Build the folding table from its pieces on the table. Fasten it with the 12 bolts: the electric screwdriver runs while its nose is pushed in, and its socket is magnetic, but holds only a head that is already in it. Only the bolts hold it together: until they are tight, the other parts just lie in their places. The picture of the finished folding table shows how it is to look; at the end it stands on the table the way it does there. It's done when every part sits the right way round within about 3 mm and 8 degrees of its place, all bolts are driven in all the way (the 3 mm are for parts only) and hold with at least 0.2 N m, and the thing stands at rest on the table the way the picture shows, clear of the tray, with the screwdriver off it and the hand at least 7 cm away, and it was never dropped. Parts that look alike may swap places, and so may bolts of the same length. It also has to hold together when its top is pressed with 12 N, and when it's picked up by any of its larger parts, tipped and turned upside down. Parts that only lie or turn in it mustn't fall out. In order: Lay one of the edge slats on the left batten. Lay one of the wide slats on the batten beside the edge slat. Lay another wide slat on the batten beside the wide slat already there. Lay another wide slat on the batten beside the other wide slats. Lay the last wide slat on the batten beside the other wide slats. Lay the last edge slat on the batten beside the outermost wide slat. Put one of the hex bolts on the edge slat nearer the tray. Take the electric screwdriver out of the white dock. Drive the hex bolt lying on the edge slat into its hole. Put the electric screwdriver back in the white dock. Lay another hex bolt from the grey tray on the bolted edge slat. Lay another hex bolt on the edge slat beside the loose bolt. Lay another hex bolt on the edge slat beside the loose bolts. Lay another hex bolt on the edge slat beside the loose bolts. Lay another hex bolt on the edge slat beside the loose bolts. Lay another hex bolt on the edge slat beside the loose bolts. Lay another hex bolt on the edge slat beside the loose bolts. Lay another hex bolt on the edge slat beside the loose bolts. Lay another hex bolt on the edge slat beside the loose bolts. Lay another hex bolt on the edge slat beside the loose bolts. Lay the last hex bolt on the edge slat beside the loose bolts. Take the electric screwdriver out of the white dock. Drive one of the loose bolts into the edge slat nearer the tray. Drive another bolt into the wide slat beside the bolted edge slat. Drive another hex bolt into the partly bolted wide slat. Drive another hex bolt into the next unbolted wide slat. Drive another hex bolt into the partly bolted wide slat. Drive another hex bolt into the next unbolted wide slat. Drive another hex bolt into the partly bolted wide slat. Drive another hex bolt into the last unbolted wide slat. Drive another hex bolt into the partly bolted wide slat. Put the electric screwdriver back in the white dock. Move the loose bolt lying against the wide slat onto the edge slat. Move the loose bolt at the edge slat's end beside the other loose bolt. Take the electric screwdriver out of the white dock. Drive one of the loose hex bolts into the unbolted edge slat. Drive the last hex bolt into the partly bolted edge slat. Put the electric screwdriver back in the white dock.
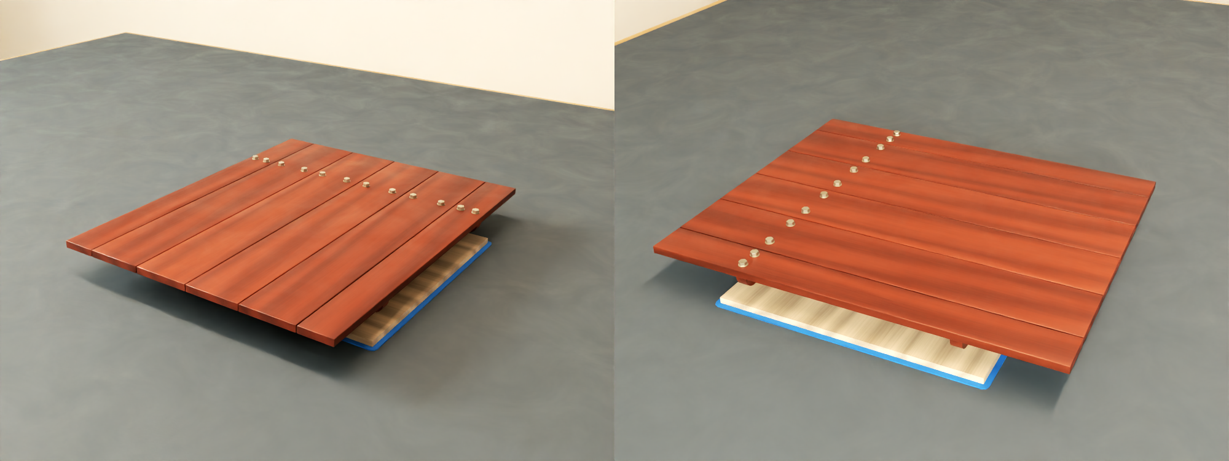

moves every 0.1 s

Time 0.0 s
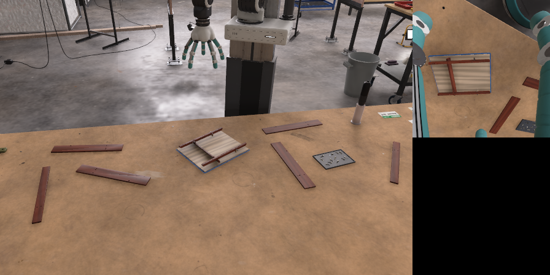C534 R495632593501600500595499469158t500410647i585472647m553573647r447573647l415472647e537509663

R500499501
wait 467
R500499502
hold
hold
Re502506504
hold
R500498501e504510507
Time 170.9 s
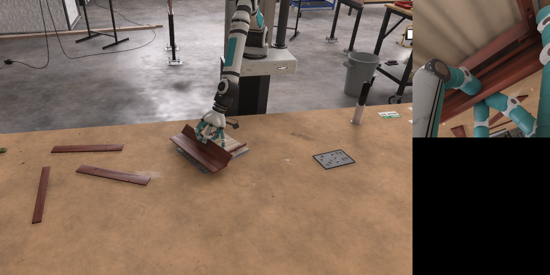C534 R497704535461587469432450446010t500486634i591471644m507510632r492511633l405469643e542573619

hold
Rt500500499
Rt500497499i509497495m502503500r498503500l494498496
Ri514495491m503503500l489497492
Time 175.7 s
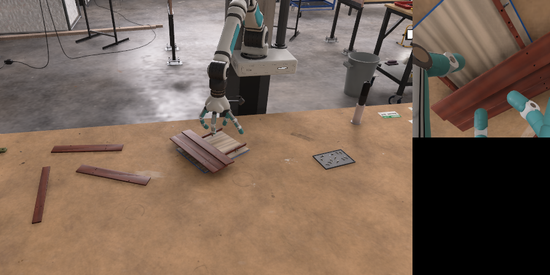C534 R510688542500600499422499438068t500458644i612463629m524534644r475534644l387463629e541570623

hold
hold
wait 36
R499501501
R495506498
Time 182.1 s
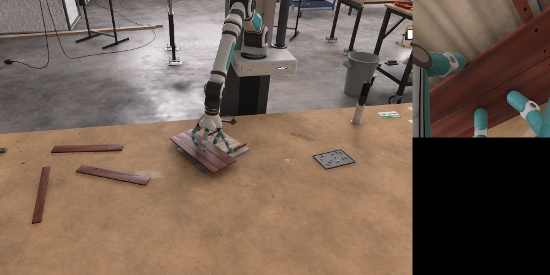C534 R499707536488599490423484439068t500458644i612463629m524534645r475534644l387463629e536580615

R498499499
R501499501
R503498503
R503493503
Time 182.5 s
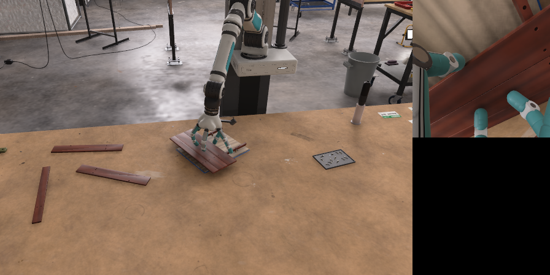C534 R499707536488599490423484439068t500457644i612463629m524534645r475534644l387463629e536580615

R504486504501500499500
R508480506502500498500
R514475510503500496500
R520469514505500494500
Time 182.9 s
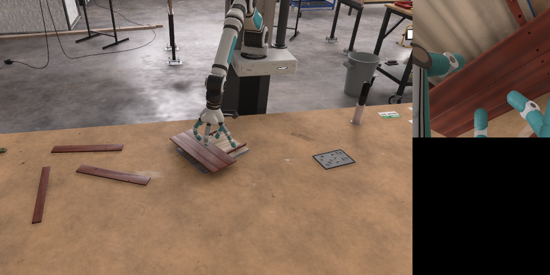C534 R503699539491599492422488438068t500457644i612463629m524534645r475534644l387463629e538575619

R524467516506500493500
R520473513505500494500
R514481509504500495500
R507490505
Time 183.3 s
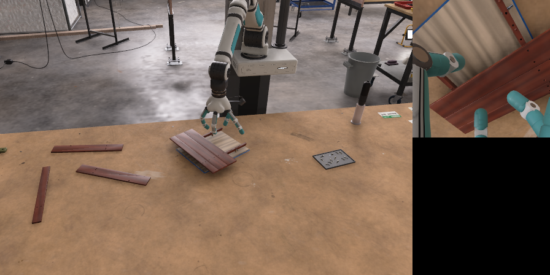C534 R511688544499600499422499438068t500457644i612463629m524534645r475534644l387463629e541569624

R502496501
hold
hold
hold
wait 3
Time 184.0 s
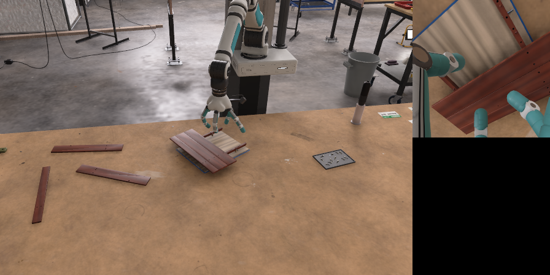C534 R512688544500600500422500438068t500457644i612463629m524534645r475534644l387463629e542569624

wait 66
B500498500
B500494500
B500487500
B500480500
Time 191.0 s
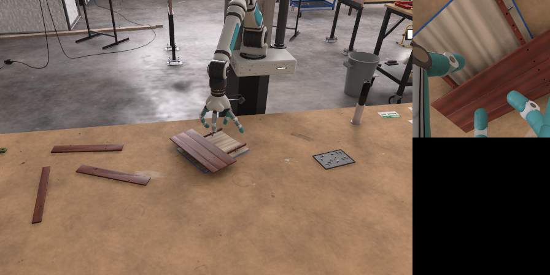C534 R509687544500600500422500438068t500457644i612463629m524534645r475534644l387463629e539569624

B500474500
B500468500
B500462500
B500457500
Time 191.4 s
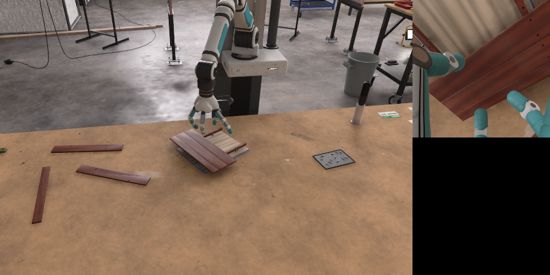C534 R496688542500600500422500438068t500457644i612463629m524534645r475534644l387463629e526569622

B500452501
B500447501
B500442500
B500438500
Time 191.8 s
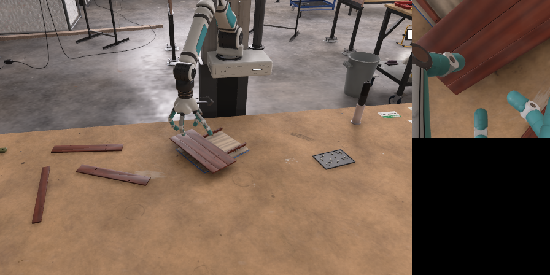C534 R474688539500600500422500438068t500457644i612463629m524534645r475534644l387463629e504569619

B500434500
B500431500
B501429501
B501428501
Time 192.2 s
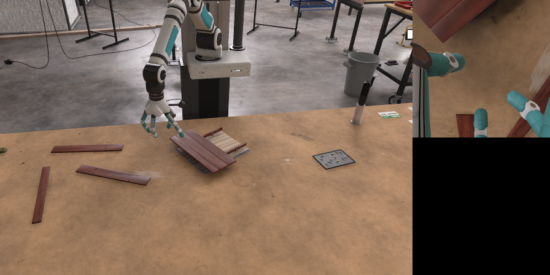C534 R446688535500600500422500438068t500457644i612463629m524534645r475534644l387463629e476569614

B500426500
B500425500
B500425500
B500426500
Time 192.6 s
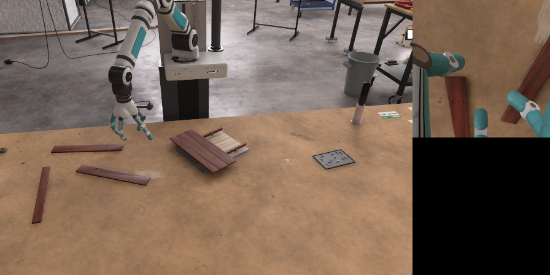C534 R414688530500600500422500438068t500457644i612463629m524534645r475534644l387463629e444569610

B500427501
B500428501
B500430500
B500433500
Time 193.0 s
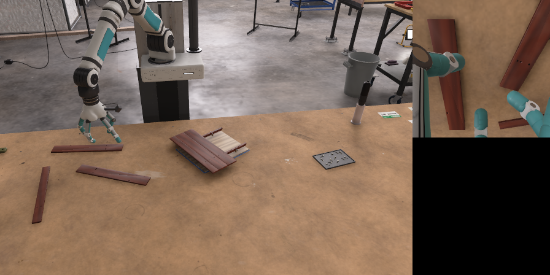C534 R384688526500600500422500437068t500457644i612463629m524534645r475534644l387463629e414569605

B500436500
B500440500
B500444501
B500449501
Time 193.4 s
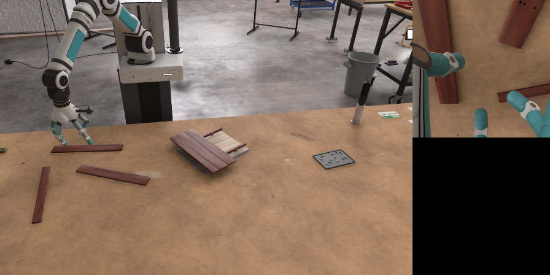C534 R358688522500600500422500437068t500457644i612463629m524534645r475534644l387463629e388569602

B500454500
B500459500
B500464500
B500470500
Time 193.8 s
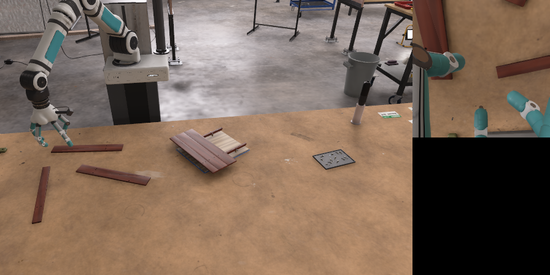C534 R341688519500600500422500437068t500457644i612463629m524534645r475534644l387463629e371569599

B500477500
B500484500
B500490500
hold
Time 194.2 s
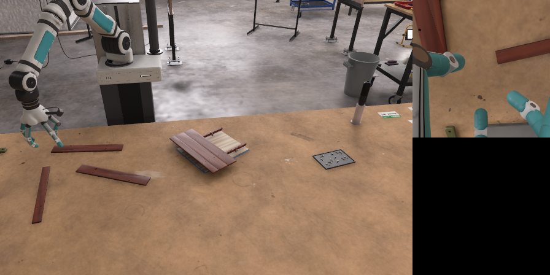C534 R333688518500600500422500437068t500457644i612463629m524534645r475534644l387463629e363569598

hold
hold
hold
hold
hold
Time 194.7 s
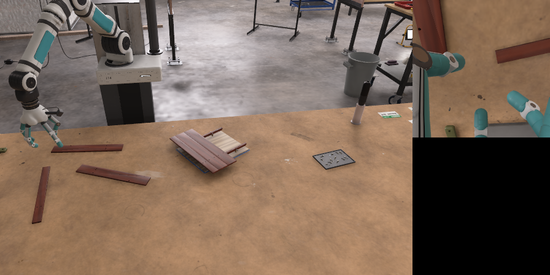C534 R333688518500600500422500437068t500457644i612463629m524534645r475534644l387463629e363569598

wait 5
Rm501500500r500501500
Rt500493503m505506502r496507503
Rt500476506m514519505r487518505
Rt500466504m521529504r478531504
Rt500464499m520528500r478530500
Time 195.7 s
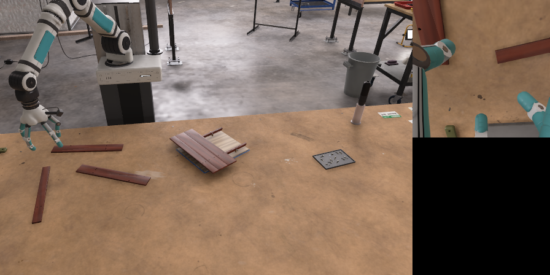C534 R333688518500600500422500437113t500434650i612463629m538552650r462552650l387463629e363569598

Rm515521497r485521497
Rt500486497
hold
hold
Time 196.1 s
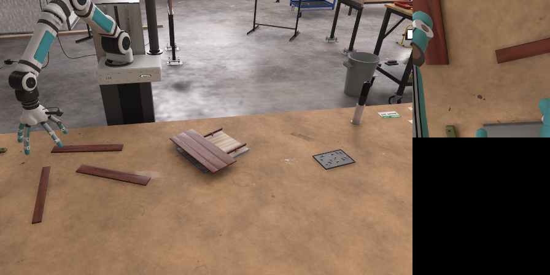C534 R333688518500600500422500437158t500409647i612463629m552572647r448572647l387463629e363569598

Rt500501500
hold
Rt500502501r500499500
R503500500500496500500t500505500m498497500r502497500
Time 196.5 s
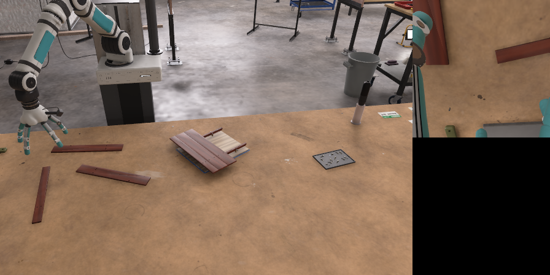C534 R333688518500600500422500437158t500411647i612463629m552572647r448572647l387463629e363569598

R507500499500490500500t500506500m497496500r503496500
R512501497500482500500t500508500m496494500r504494500
R517501496500475500500t500508500m495493500r505493500
R521502494500470500500t500509499m494492499r506492499
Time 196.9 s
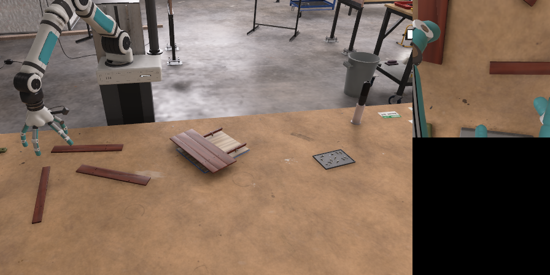C534 R339688516500600500444500417141t500422647i612463629m546564647r454564647l387463629e365569597

R522501493500468500500t500507499m494492499r506492499
R522501493500467500500t500506500m494492500r506492500
R522502493500466499500t500506500m494492500r506492500
R522502493500466499500t500506500m494491500r506491500
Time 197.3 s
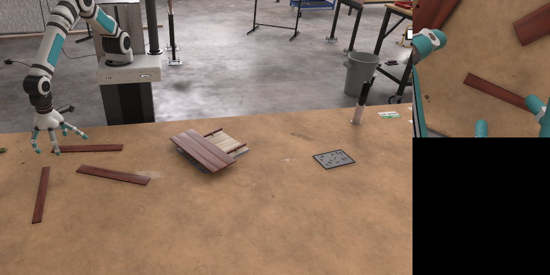C534 R349690513501600500491500400118t500430647i612463629m539554647r461553647l387463629e369570595

R522502492499466500500t500507500m494491500r506491500
R522501492499467500500t500508500m494491500r506491500
R522501494500467500500t500508500m493491500r507491500
R522501494500466499500t500508500m493491500r507491500
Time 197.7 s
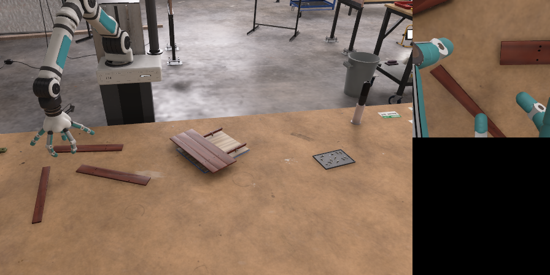C534 R358691510500600500540500408094t500440646i612463629m531543647r469543647l387463629e373570593

R521502495500466499500t500508500m494491500r507491500
R521503494500467500500t500508500m497496500r503496500
R522502493500467500500t500509500m497496500r503496500
R523502493500466500500t500510500
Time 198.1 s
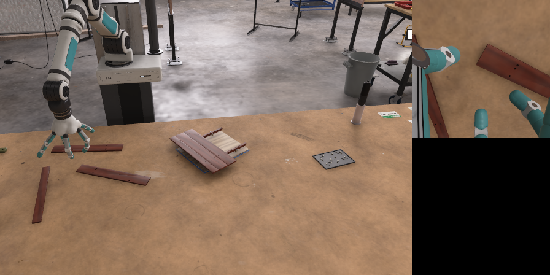C534 R368692507501600500579499439076t500451647i612463629m526536647r474536647l387463629e376572591

R522502494500466500500t500502499i500500501m498497499r502497499l501500501
R522502494500467500500t500505499i497501503m496494499r504495499l505501504
R521501493499467499500t500506498i494502505m495494498r505494498l506502505
R522501493499466499500t500506499i494502505m496495499l506502505
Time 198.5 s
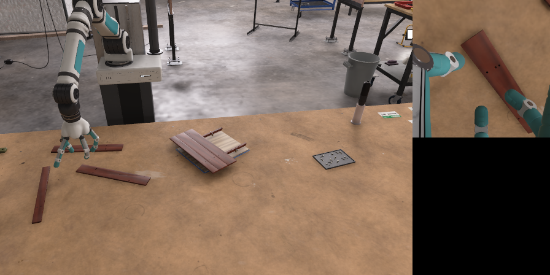C534 R377693504501600500599499484062t500458645i608465633m522530645r478531645l392465633e380574589

R522502494500466500500t500499501i501500500m502504501r497503501l501501501
R522502494500467500500t500498502i505498496l495498496
R521501493500467500500l494498495
R521501493500466500500m502502500
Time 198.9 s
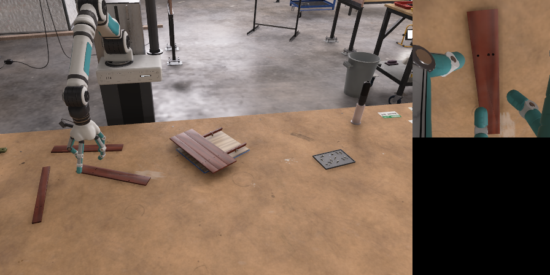C534 R387694500500600501594500533069t500457647i612463629m524535647r475534647l388464630e385576587

R522502494500466499500
R522503494500467499500
R521502493499467500500
R521502493499466500500
